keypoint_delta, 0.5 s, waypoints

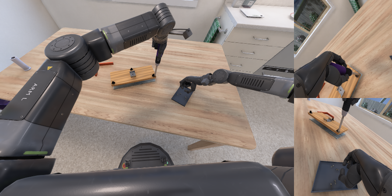R 240 523 389, -27 95 -15, -54 -2 84, 2, tips 17 35 106, 18 59 107, 6 43 74, -10 40 66, -22 39 60. L 71 348 499, -11 99 -3, -23 -5 -97, 22, tips 15 -26 124, 24 -62 125, 6 -64 125, -10 -43 56, -22 -42 51. Base. Head -3 53. Camera 557, 0 85 53, 100 0 0

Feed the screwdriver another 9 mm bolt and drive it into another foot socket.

R500500500498500504503500496t500500500i500500500m500500500r500500499l500500500 L500514500504501515496499485t502469488i497514495m499516493r500500500l501501501 B500500500
